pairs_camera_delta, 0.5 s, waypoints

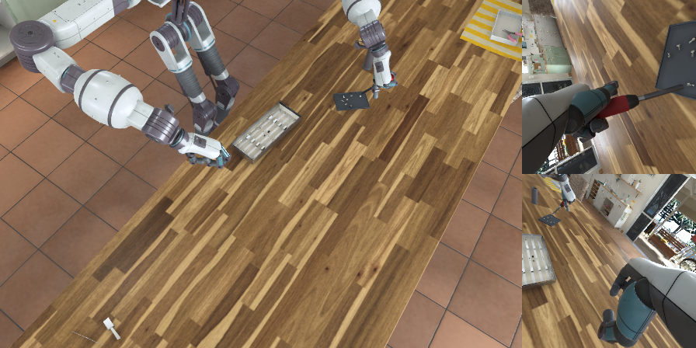R -169 -31 1399, 0 52 86, 100 7 -4, 17, tips 25 32 133, 26 85 135, 9 55 93. L 562 -372 1757, 74 24 62, 15 -97 19, 0, tips 84 -118 98, 31 -41 84, 7 -41 73. Base. Camera 1469, 0 -51 -86

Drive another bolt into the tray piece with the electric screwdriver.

R: position x=+0 y=+0 z=+0 rotation rx=+0.0 ry=+0.1 rz=-0.1 thumb thumb_x=+0 thumb_y=+0 thumb_z=+0 index index_x=+0 index_y=+0 index_z=+0 middle middle_x=+0 middle_y=-1 middle_z=+0 | L: position x=-25 y=+107 z=+13 rotation rx=+22.4 ry=+1.0 rz=+28.0 thumb thumb_x=-1 thumb_y=+0 thumb_z=+1 index index_x=+0 index_y=-2 index_z=-5 middle middle_x=+0 middle_y=-6 middle_z=-3 | base forward=+0 left=+0 turn_left=+0.0
